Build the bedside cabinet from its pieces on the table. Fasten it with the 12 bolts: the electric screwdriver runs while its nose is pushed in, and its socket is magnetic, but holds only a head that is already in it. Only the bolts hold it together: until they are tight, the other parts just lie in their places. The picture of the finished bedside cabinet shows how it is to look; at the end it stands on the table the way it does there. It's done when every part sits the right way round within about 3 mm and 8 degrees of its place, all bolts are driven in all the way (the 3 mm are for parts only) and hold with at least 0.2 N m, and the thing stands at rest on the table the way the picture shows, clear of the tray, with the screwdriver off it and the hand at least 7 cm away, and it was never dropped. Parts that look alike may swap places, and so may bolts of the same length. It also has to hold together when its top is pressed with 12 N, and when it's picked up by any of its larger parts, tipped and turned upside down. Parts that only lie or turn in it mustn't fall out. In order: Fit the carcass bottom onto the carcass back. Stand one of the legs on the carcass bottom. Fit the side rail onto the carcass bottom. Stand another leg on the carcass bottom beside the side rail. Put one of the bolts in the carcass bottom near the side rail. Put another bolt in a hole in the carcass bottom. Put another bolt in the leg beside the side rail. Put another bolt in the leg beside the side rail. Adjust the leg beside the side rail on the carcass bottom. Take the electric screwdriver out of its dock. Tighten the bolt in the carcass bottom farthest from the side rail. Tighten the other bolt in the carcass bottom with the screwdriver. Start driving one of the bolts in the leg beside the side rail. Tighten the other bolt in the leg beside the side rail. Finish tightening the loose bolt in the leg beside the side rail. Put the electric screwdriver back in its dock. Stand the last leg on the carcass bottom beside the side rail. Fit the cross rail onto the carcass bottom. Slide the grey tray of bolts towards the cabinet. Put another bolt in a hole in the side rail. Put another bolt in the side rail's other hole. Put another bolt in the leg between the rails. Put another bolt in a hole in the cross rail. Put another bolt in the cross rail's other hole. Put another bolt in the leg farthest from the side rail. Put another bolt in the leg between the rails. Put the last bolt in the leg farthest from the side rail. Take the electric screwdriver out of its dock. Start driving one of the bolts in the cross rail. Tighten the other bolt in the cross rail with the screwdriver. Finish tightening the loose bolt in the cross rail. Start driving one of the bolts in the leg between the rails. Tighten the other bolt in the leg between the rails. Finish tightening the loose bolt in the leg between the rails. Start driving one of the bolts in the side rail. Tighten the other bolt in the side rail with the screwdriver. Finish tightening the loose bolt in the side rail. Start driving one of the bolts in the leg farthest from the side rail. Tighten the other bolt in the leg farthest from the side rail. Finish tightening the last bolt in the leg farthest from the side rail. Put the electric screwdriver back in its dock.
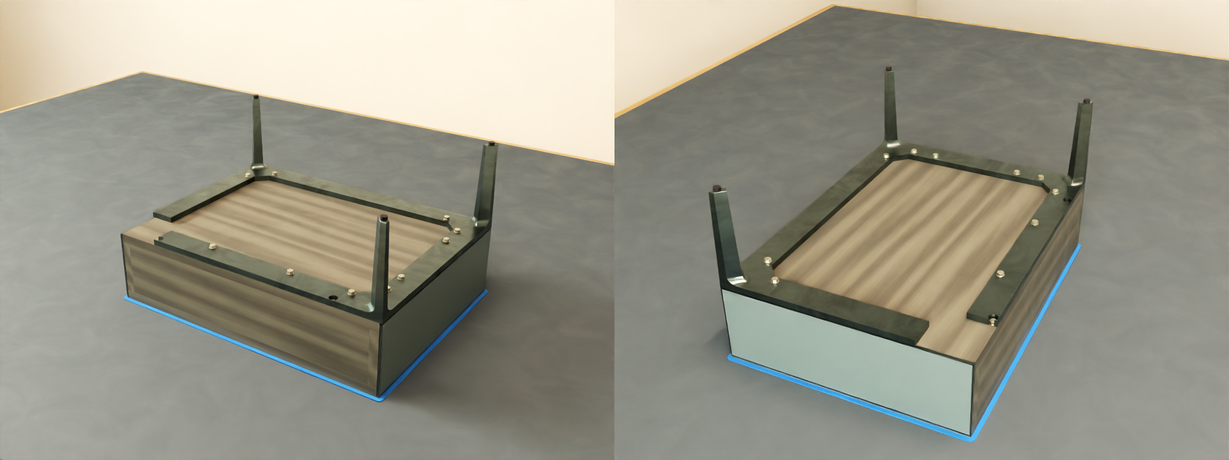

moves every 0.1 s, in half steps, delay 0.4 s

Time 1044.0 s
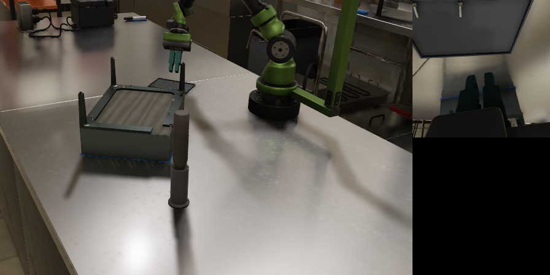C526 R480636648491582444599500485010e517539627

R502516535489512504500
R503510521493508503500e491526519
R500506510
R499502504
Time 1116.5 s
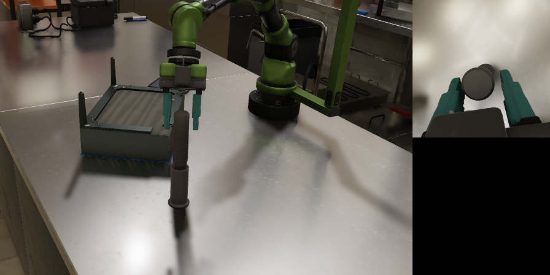C526 R494609470501590456400500497048e536548560

R499510496
R500506498
hold
hold
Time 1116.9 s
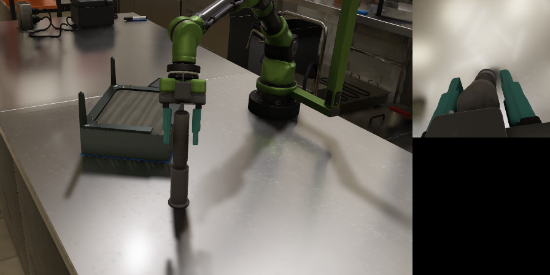C526 R495615467501590456400500497048e535551557

R498500500500500500460
R498500500500500500460
R500500500500500500460
hold
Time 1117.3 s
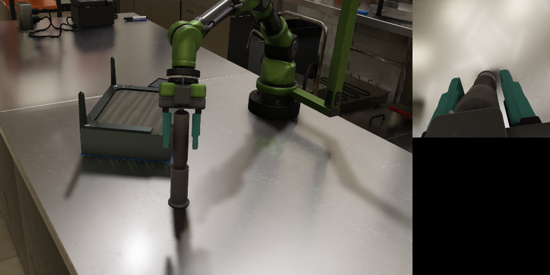C526 R495616467501590456400500497048e535552557

hold
R500500500500500500490
R500500500500500500490
R500500500500500500490
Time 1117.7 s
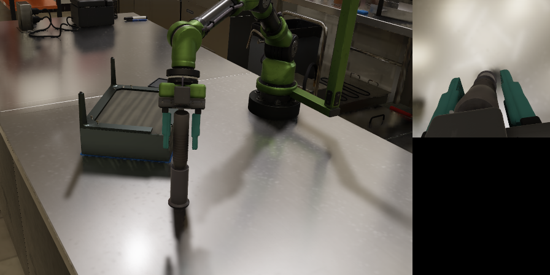C526 R494616467501590456400500497041e535552557

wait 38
R500494500
R500488500
R500476500
R498466500
R498454500
R500450500
R500448500
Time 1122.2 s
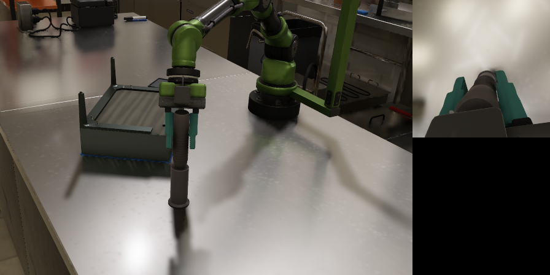C526 R495616467501590456400500497037e535552557

R502448500
R500448498
R500448500
R496454510496500499500
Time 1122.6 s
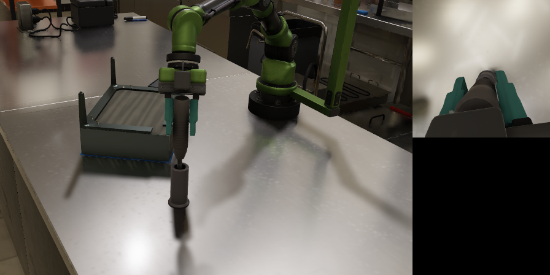C526 R494607467501590456400500497037e535551557

R491456521494502497500
R484466538491504492500
R481474556486504488500
R474480575482506487500
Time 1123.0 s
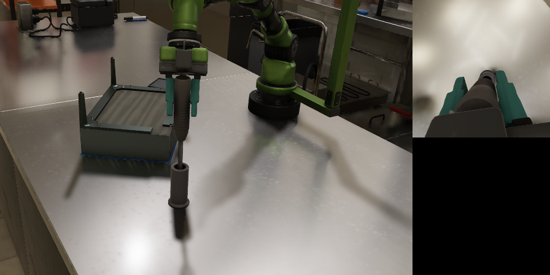C526 R495596467501590456400500497037e535552557

R469484590482506487500
R472490597484504487500e508452576
R478496598485502490500
R484498601489502494500
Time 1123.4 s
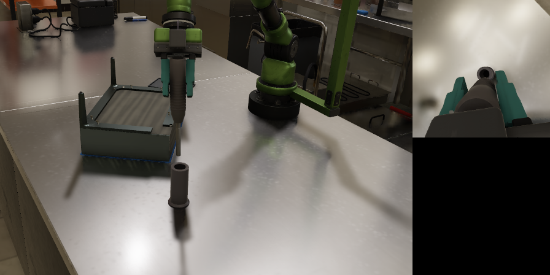C526 R492590473504587451400504499037e534543566

R489500604492502497500
R493500604498500500500
R498502603502498502500
R500506603505500505500
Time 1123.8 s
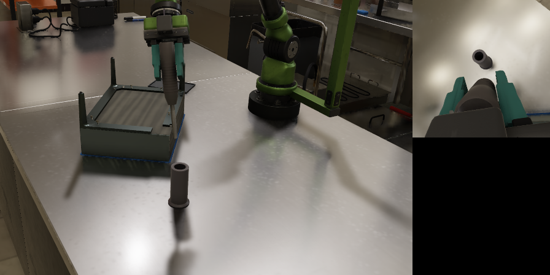C526 R485587494510578439401514502037e535533583

R502510604511502508500
R503512606515506508500
R503512606517508509500
R503512606519512507500
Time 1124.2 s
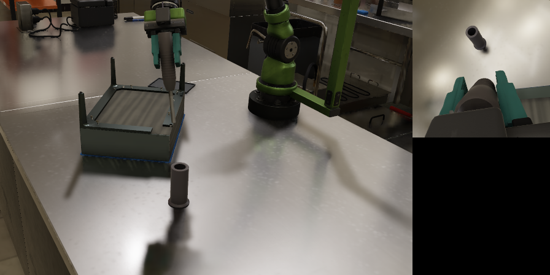C526 R484588517510576436401514502037e541526595

R502512604521516507500
R501510593519516505500
R500508577515516505500
R499506555512512504500
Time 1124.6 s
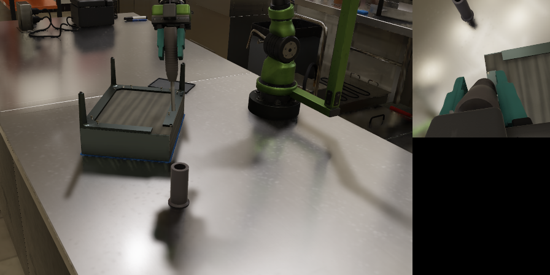C526 R484590539502582442401508507037e551522604

R499504532508508501500
R499502516
R499500506502502500500
R500498500
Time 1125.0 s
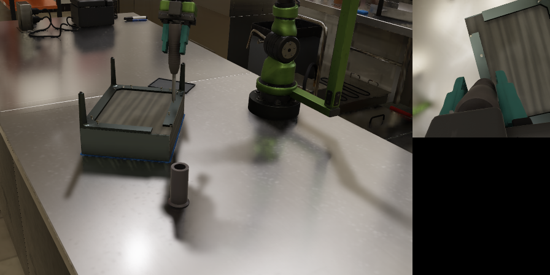C526 R484593559492588454402501519037e560521610

hold
hold
hold
hold
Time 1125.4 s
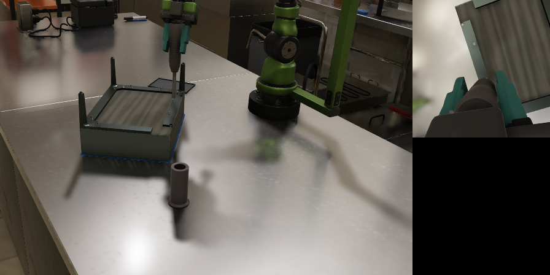C526 R484594563490590457403500523037e561521611

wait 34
R500502500
R500508500
R500512498
R500510500
R500508502
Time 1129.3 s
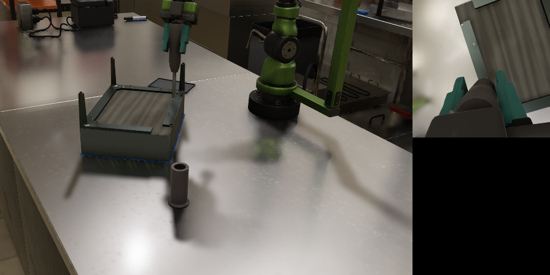C526 R484593563490590457403500523037e561521611

R500506500
R500508500
R500510500
hold
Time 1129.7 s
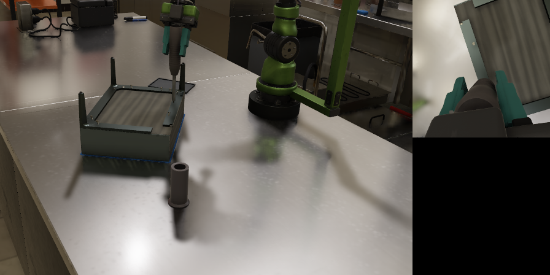C526 R484595563490590457403500523037e561521610

R500508502
R502510502
hold
R500510500
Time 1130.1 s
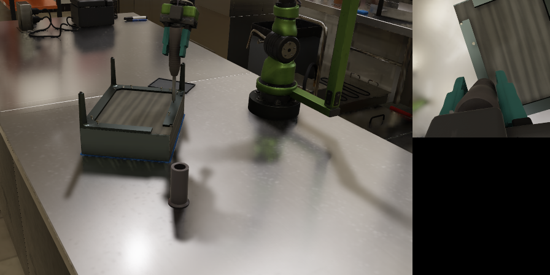C526 R484596563490590457403500523037e560521610

R500510500
hold
hold
hold
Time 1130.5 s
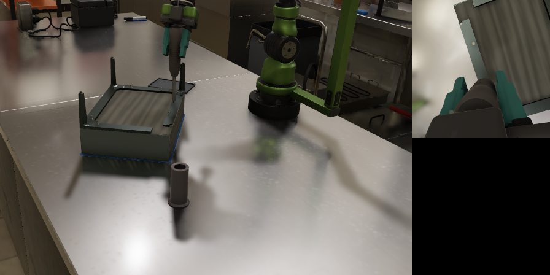C526 R484596563490590457403500523037e561521610

hold
hold
hold
hold
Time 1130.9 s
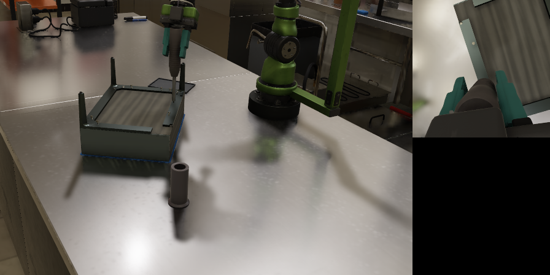C526 R484597563490590457403500523037e560521610

R500504502
R500500502
R500490502
R500478500
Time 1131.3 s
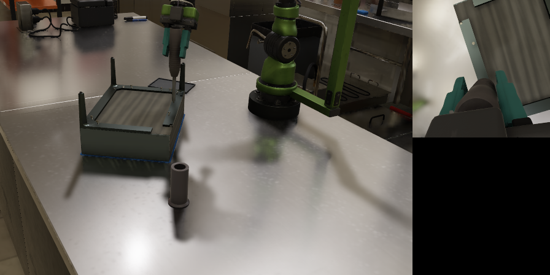C526 R484597563490590457403500523037e560521610

R500470490
R498472477
R495484455
R494496434
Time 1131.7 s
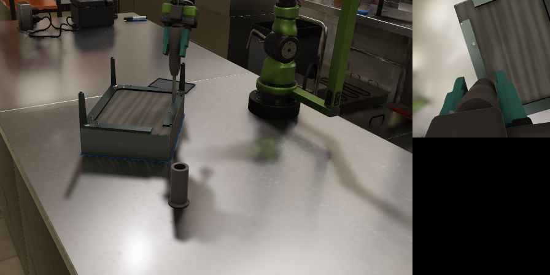C526 R484595563490590457403500523037e561521610

R494502422
R494500422
R496500439
R496502459
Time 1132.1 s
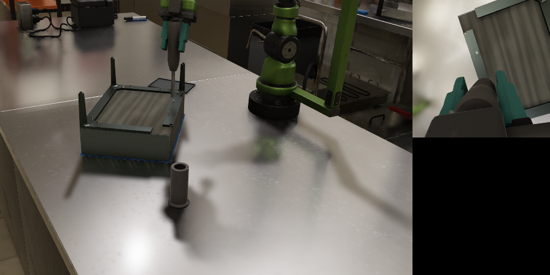C526 R484591556490590457403500523037e560521610

R497502479
hold
R500498500
hold
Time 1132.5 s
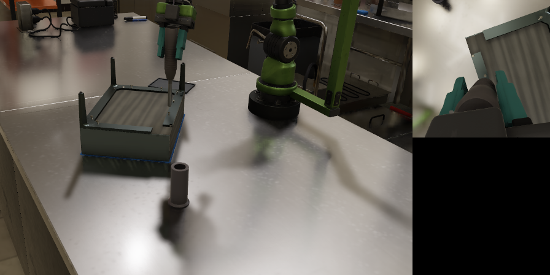C526 R483592541490590458403500523037e554522605

hold
hold
hold
hold
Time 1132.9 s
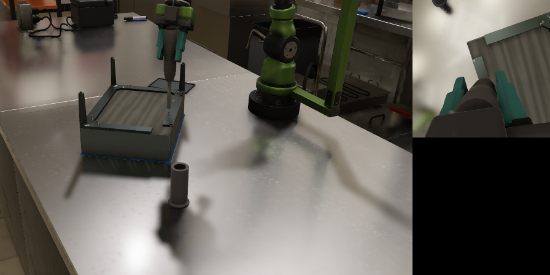C526 R483592539490590457403500523037e553522604

hold
hold
hold
hold
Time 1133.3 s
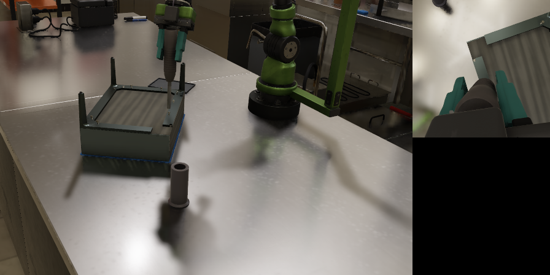C526 R483592540490590457403500523037e553522604

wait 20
R500502500
R500504500
R500508500
R500508502
R500506502
R500504500
R500506500
R500506500
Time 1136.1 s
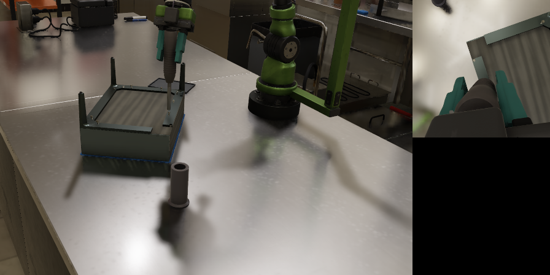C526 R482593539490590457403500523037e552522603

R500506500
R500508500
R500508500
R500506500
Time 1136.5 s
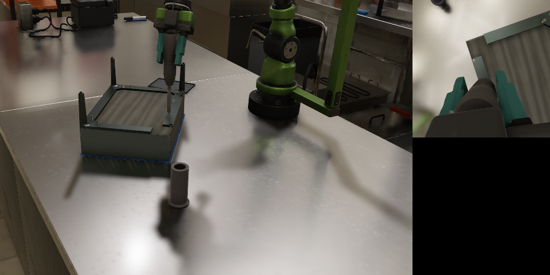C526 R482595540490590457403500523037e552522603

R500508500
hold
hold
R500506500
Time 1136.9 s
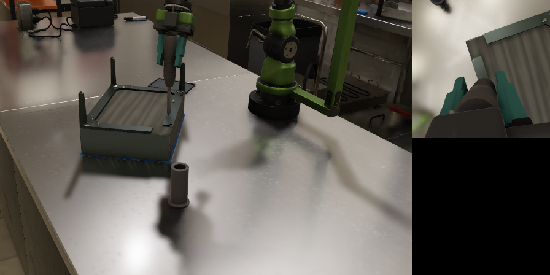C526 R482596540490590457403500523037e552522603

hold
hold
hold
hold
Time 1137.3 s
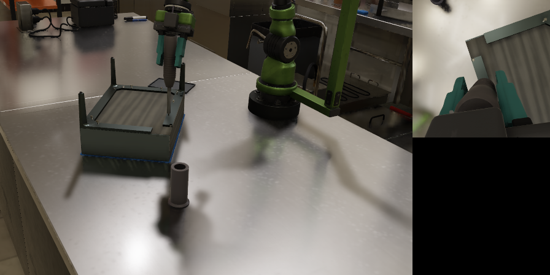C526 R482596540490590457403500523037e552522603

R502508500
R502510502
hold
R498510502
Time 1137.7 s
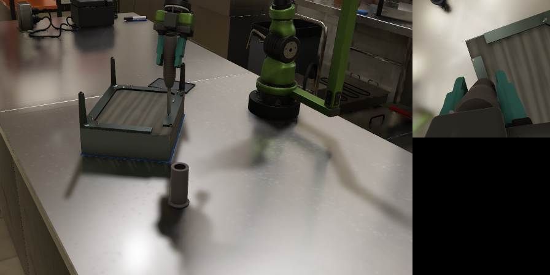C526 R482596540490590457403500523037e552522603

R496510499
R496510497
R499508496
R503508496
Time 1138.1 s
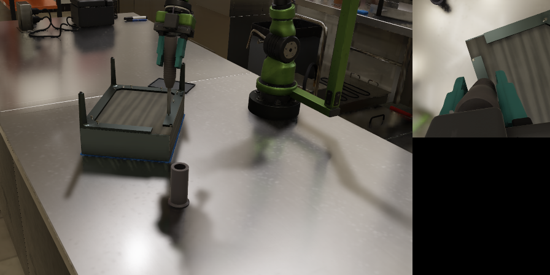C526 R482596540489590457403500523037e552522603

R504510499
R504510501
hold
R500510500
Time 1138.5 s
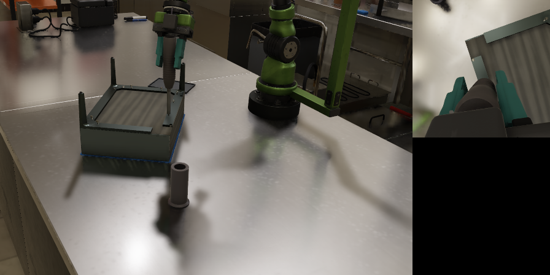C526 R482597539490590458403500523037e551522603

hold
hold
hold
hold
